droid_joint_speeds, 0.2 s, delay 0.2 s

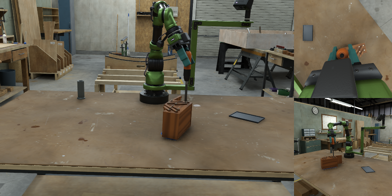R joints -6 12 -2 89 10 74 -90, 461 130 297, 26 46 -85, 89 -46 2, 34. Camera 1688 -30 473, -97 -1 -26, -1 100 3

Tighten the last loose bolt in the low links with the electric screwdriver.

[0.00, 0.00, 0.00, 0.00, 0.00, -0.01, 0.00, 1.00]
